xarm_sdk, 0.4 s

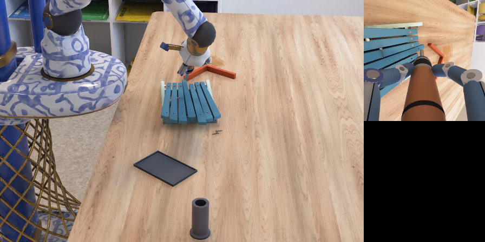R 422 93 157, -18 74 -65, 53 63 57, 29, tips 0 -25 145, 18 10 144, -17 12 145. Base. Camera 531 -1639 903, -7 87 -48, 100 8 0
arm.set_servo_cartesian([421.5, 92.8, 156.8, 139.1, -30.1, 163.6])
arm.set_gripper_position(172)
arm.move_thumb(0.0, -25.1, 145.4)
arm.move_index(17.9, 10.3, 144.0)
arm.move_middle(-17.5, 12.4, 144.5)
base.move(0.0, 0.0, 0.0)

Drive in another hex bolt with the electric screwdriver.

arm.set_servo_cartesian([421.4, 92.5, 157.8, 139.0, -30.1, 163.6])
arm.set_gripper_position(83)
arm.move_thumb(-1.0, -3.2, 134.4)
arm.move_index(-1.4, -1.7, 132.7)
arm.move_middle(5.3, -2.8, 129.5)
base.move(0.0, 0.1, 0.0)
